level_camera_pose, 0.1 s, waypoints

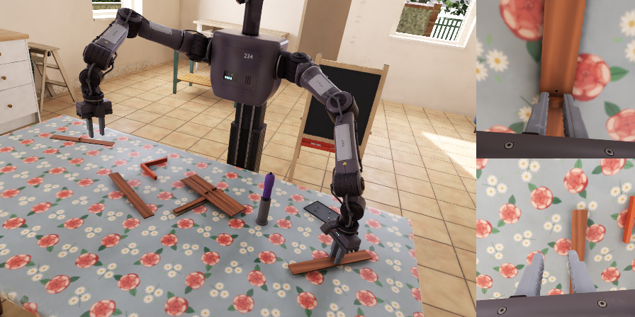R -463 542 1119, 0 100 0, 69 0 72, 30. L 415 757 812, 0 100 1, -34 -1 94, 17. Base. Camera 781, 5 46 88, 99 -12 0
R384635530500600500569500572030 L604689453500600501466499594017 B500500500

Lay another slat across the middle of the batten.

L602681453500600500466499594000
